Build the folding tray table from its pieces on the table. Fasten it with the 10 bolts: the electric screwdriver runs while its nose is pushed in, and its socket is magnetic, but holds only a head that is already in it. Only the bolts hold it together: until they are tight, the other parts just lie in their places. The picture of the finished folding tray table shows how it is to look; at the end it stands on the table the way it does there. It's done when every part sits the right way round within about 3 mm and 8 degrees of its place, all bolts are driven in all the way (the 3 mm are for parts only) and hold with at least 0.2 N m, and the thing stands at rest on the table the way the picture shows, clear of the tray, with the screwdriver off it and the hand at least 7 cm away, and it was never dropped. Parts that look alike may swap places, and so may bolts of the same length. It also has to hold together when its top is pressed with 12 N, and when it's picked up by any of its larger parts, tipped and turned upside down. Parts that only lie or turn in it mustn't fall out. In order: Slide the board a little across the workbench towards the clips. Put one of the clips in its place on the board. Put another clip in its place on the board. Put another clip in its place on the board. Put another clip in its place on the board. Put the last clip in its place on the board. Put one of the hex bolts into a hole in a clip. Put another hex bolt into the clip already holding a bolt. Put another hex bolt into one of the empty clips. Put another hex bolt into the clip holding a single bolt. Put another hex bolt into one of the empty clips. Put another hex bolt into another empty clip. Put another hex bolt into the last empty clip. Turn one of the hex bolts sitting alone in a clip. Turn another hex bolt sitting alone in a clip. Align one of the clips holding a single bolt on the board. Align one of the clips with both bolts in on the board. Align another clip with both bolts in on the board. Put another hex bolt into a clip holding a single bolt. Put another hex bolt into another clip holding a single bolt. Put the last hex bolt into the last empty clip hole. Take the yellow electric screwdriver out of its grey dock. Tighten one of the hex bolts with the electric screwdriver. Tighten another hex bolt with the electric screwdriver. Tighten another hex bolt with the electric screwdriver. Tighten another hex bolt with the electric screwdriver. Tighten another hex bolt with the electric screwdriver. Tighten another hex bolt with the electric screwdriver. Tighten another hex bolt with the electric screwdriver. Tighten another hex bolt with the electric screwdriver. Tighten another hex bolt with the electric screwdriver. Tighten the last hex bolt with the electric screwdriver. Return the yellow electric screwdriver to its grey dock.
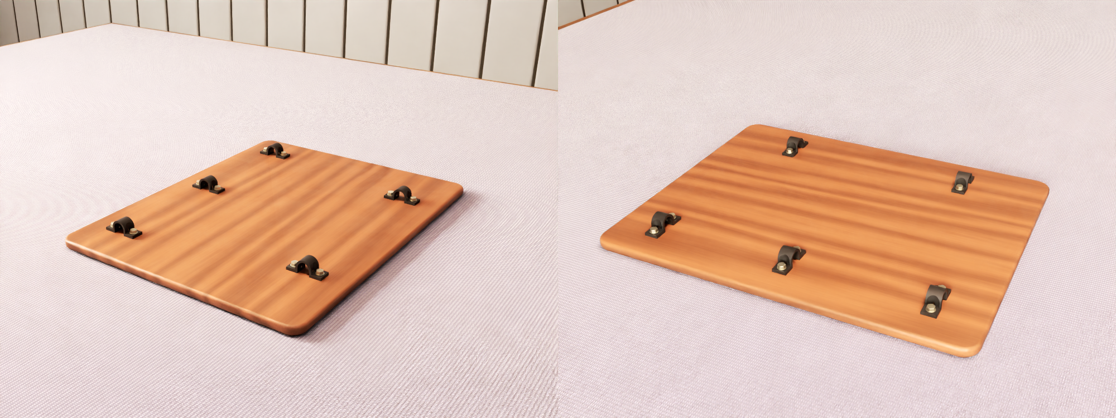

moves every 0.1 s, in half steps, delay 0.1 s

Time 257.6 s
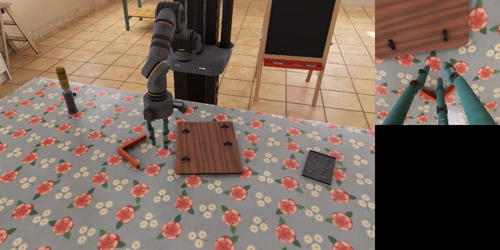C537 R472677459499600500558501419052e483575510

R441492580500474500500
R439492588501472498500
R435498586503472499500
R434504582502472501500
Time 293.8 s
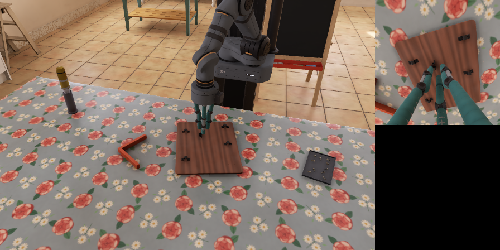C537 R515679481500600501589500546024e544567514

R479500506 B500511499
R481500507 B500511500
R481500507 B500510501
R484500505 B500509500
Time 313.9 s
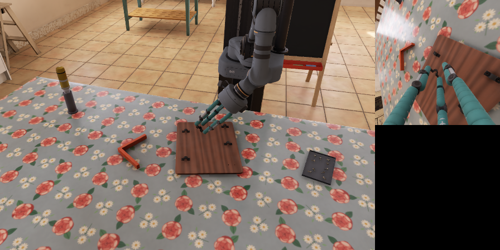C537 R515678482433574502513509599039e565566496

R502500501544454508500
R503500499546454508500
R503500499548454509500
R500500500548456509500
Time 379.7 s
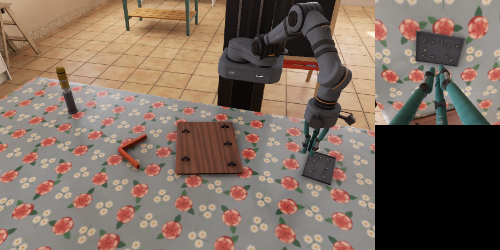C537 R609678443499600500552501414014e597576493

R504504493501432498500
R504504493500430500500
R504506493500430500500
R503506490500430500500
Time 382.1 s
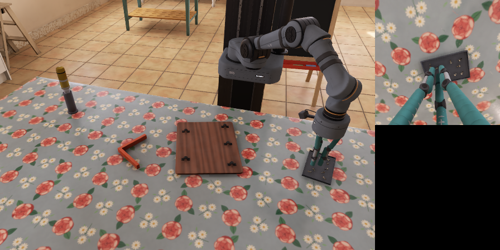C537 R613682435499600500501500600014e594585485

hold
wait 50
R500504500
R501518503
R501534504499498497500
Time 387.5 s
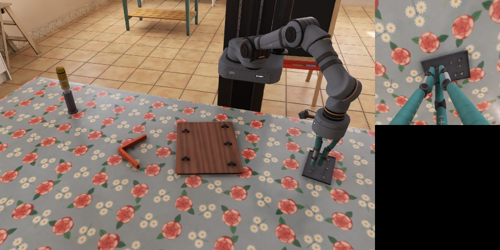C537 R613684435499600500501500600014e594586485

R500540506e491510495
R500528506
R501512504
hold
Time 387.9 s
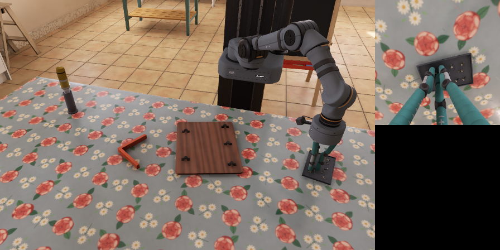C537 R613690436500600499500501600014e593587484

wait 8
R500502500
R500504500
hold
hold
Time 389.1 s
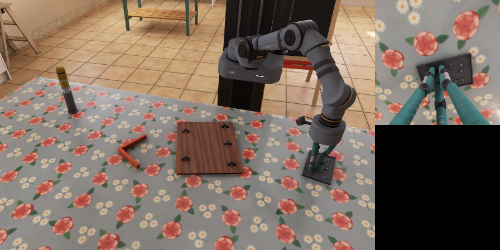C537 R613690436500600499500501600014e593587484

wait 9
R500502500
R500500500
hold
hold
hold
hold
hold
hold
hold
hold
R500498500500500500493
hold
R500500500
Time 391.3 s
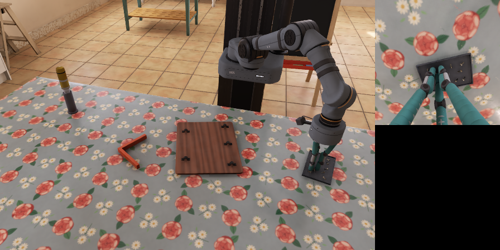C537 R613690436500600499500501600010e593587484

hold
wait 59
R500496500
R500486500
R494472505501496503500
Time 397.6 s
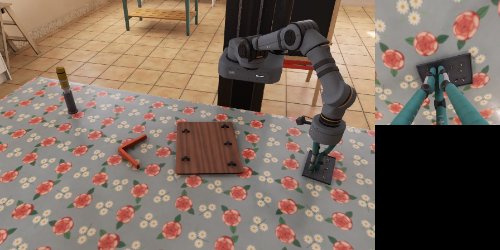C537 R613689436500600499500501600009e593587484

R479462514503488509500
R461462525509480519500
R442472536514472530500
R429486545518464535500
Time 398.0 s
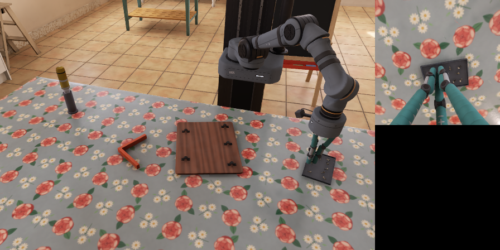C537 R605681441487599504487495599009e594583487

R423498551523460539500
R418502554527460540500
R419504556530460539500
R419502556532462537500
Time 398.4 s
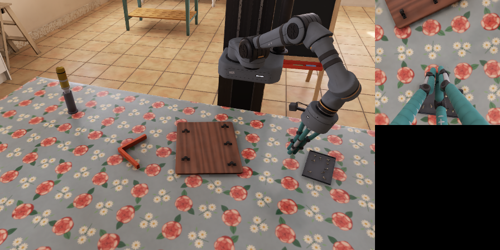C537 R591681450462592512466474590009e597584487

R417500556537464537500
R416500555539466535500
R416498555541468536500
R415498557544470535500
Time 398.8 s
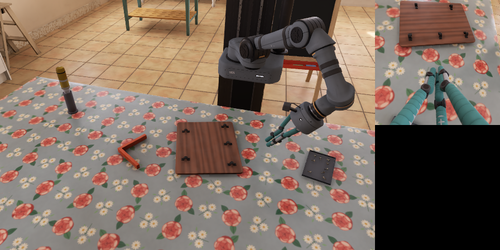C537 R571681463433572521455439565009e600588486

R414500559546472533500
R413502556547476531500
R416502555549478530500
R422504549546482527500
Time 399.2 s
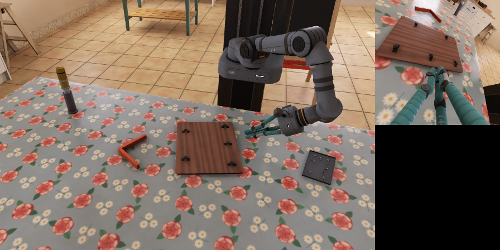C537 R554681473417549527462415536009e601597482

R435508540540486525500
R448512532531492520500
R464516520521494513500
R479516512513498506500
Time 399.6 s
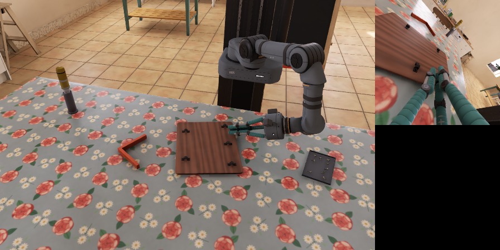C537 R541683482408526529475403508009e600609478

R492518506
R499516502502500501500
R500510500
hold
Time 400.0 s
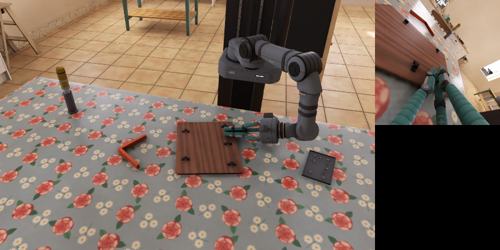C537 R540686482407524530477403505009e600613477

R500500500
hold
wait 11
R500502500
hold
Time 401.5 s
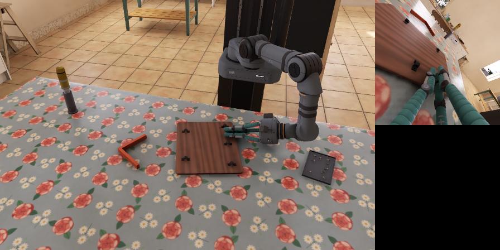C537 R540686482408524530477403505009e600613477

R500504500
R500502500
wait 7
R500502500
hold
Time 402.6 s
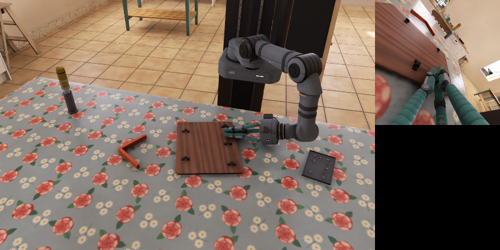C537 R540687482407524530477403505009e600613477

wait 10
R500502500500500500505
hold
hold
hold
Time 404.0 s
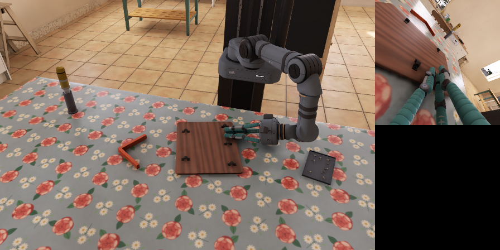C537 R540687482407523530477403505014e600614477

hold
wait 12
R501496498
R503488497
R508476496497500497500
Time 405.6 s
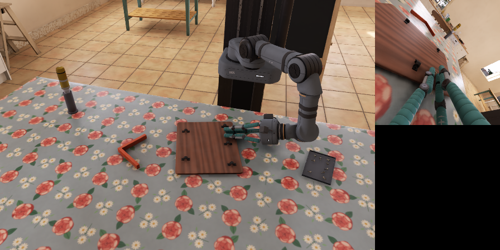C537 R540685482408524530477403505014e600613477

R509464497488502490500
R511462497479504481504
R506476500469508471500
R503490503463512465500
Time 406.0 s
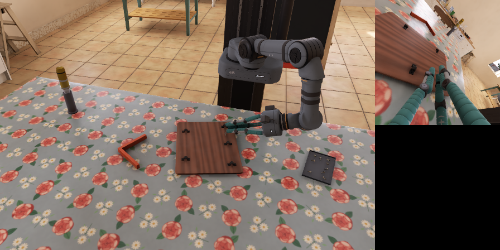C537 R542679481413540527464409520019e597595482

R499500504460516462500
R497504503457520457500
R497506503458524453500
R497504503461526452500
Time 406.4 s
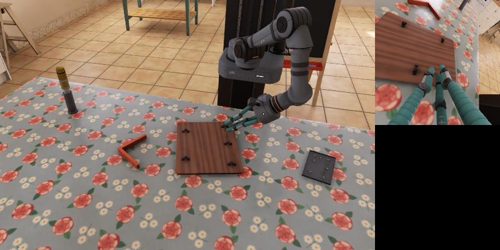C537 R542680482434572520444435551018e581573492

R496504501463528453500
R495504503467528452500
R494506505471530451500e403460568
R495506503475528454500
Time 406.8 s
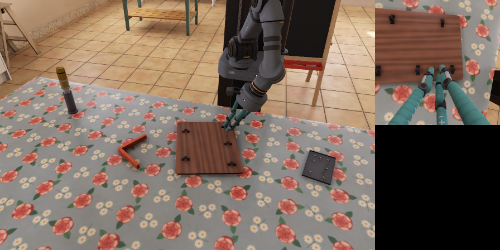C537 R541681483467594509441472575018e561561507

R494506500480524462500
R496504499486518470500
R496504499492512479500
R498502499496506486500
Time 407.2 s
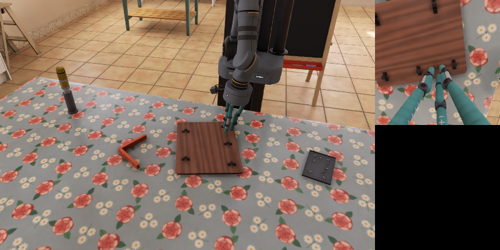C537 R540682484491600500449495586018e549558514

R500502500498504493500
hold
hold
hold
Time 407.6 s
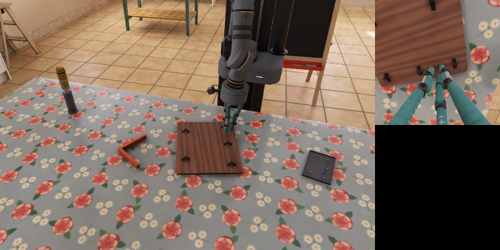C537 R540682484493600500450496586018e548558514

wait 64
R501508498
R501524496503498499500
R501532496
R501522496
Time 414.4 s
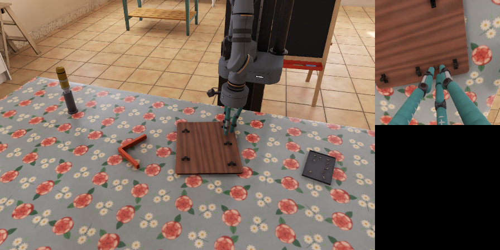C537 R540686483493600501449495586018e547560510

hold
R500500500
hold
hold
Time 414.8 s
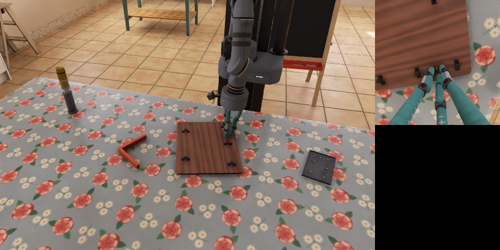C537 R540687483493600501449496586018e547561509

hold
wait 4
R500500500500500500489
hold
hold
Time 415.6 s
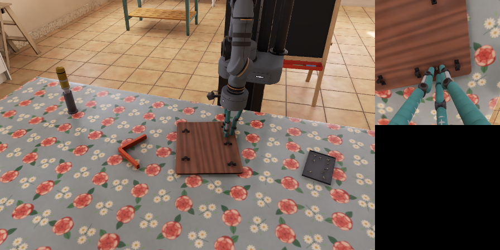C537 R540687483493600501449496586010e547561509

hold
hold
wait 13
R500498500
R500490500
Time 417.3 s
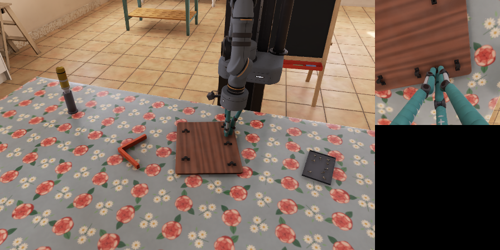C537 R540687483493600501449496586009e547561509

R501480498
R503476478
R505478451
R508484427
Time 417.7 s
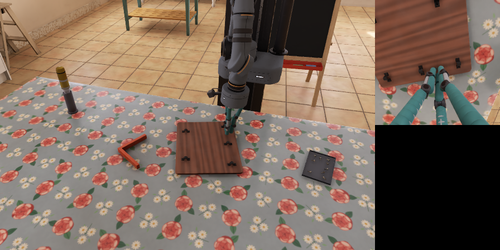C537 R541682476493600501449496586009e548560510

R510492415
R510496409
R508500408497500501500
R505500409
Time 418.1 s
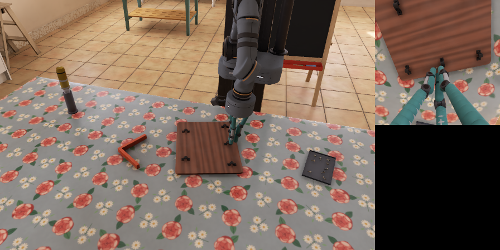C537 R543681456493600501449495586009e550566500

R507500412
R505500424
R502502440
R502502459
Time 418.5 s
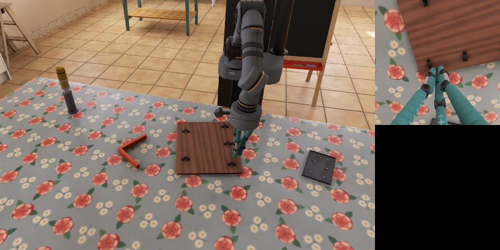C537 R544681443493600501449495586009e551574491

R504502474
R502502486
hold
hold
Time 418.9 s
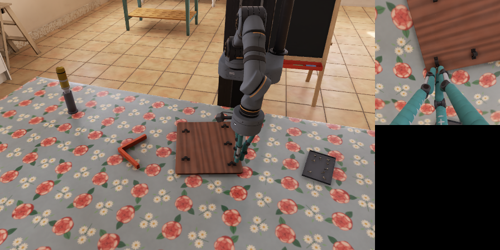C537 R545682439493600501449496586009e552577489

R500498500498500499500
hold
hold
hold
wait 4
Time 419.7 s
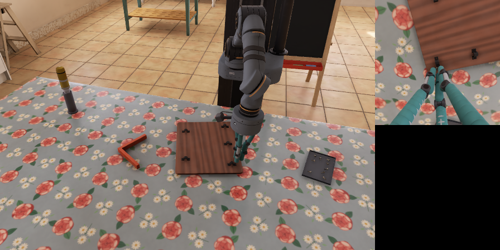C537 R545681439493600500449496586009e552576489

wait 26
R500504500
R499514502
R501526504502500501500
R501524503
R502512501
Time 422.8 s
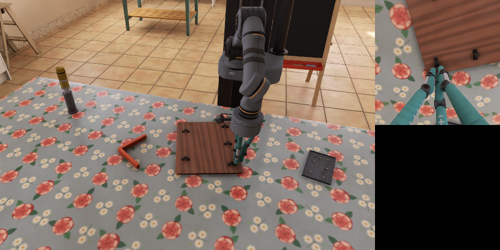C537 R545686440492600501449495586009e552578487

hold
hold
R500500500
hold
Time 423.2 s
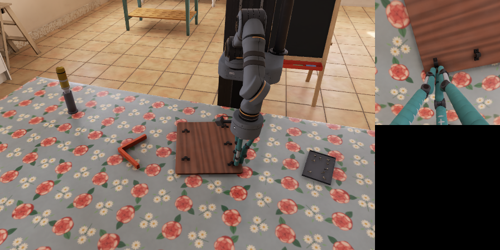C537 R545686440492600501449496586009e552578487

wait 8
R500504500
R500508500e496510501
R500508500
hold
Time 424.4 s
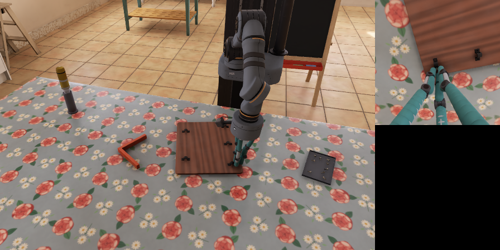C537 R545687440492600501449496586009e551580487

hold
hold
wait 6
R500500500500500500509
hold
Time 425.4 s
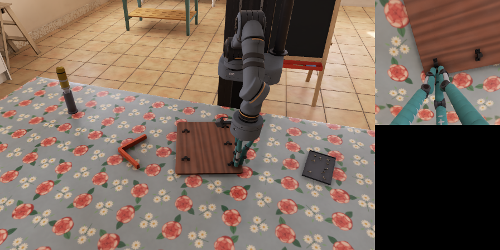C537 R545687440492600501449496586013e551580487

hold
hold
hold
hold
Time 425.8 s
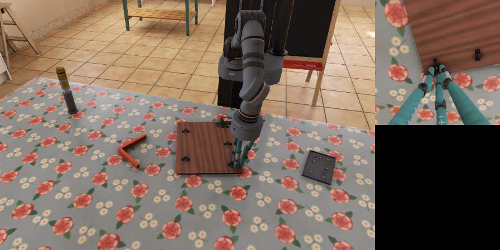C537 R545687440492600501449496586019e551580487

hold
hold
hold
hold
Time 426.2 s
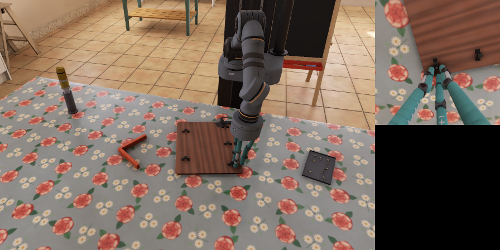C537 R545687440493600501449496586019e551580487

hold
hold
hold
hold
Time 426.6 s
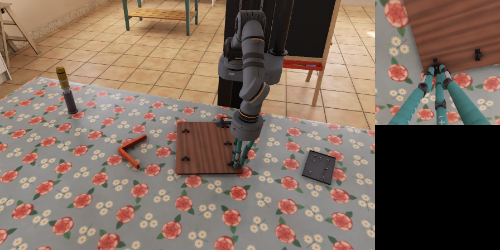C537 R545687440493600501449496586019e551580487

hold
hold
hold
hold
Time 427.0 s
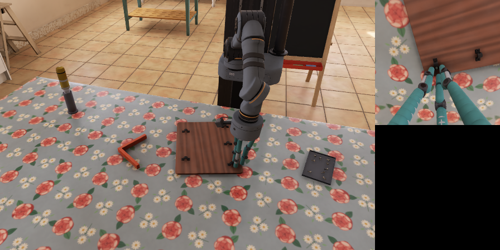C537 R545687440492600501449496586019e551580487

hold
hold
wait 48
R500492500
R500480500
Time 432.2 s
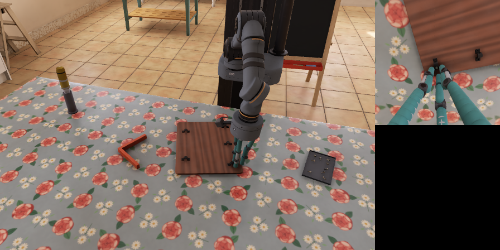C537 R545687440493600501449496586019e551579488

R511472499500512500500
R528470498498532499496
R544480493496550499500
R551492491496562499500
